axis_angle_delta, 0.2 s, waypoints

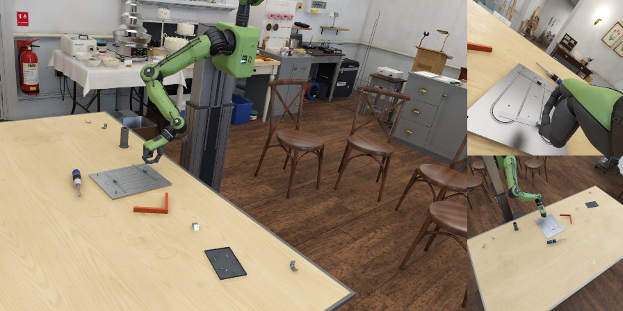R 201 -554 816, -2 -17 -98, -10 -98 18, 0, tips 17 39 106, 20 50 107, 6 45 62, -10 43 55. Base. Camera 1662 -1429 1657, -67 63 -40, 63 76 15

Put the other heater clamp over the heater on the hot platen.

position: -0.3 -0.2 -0.3; rotation: 0.23 0.39 0.89 2.2; thumb: 0.1 0.3 -0.2; index: 0.1 0.0 -0.2; middle: 0.0 0.0 0.1; ring: 0.0 -0.1 0.2
base: 0.0 0.0 0.0
